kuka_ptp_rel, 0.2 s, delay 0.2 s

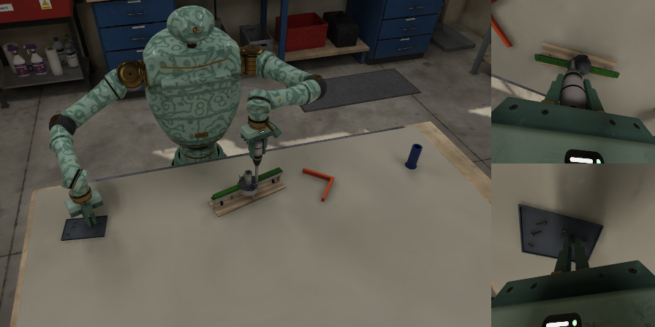R joints 48 64 -40 89 -144 107 142, 486 -468 31, 1 0 -100, -32 95 0, 9. L joints 101 36 -77 105 137 -127 -51, 491 146 219, 0 0 -100, 26 -97 0, 36. Torso joints 248. Base. Camera 1556 -194 1159, -72 20 -66, 27 96 0

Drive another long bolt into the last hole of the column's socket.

R: PTP_REL {A1 -0.43, A2 -0.23, A3 0.04, A4 -0.21, A5 -0.01, A6 -0.56, A7 0.21}
R: GRIP(9.4)
L: GRIP(26.3)
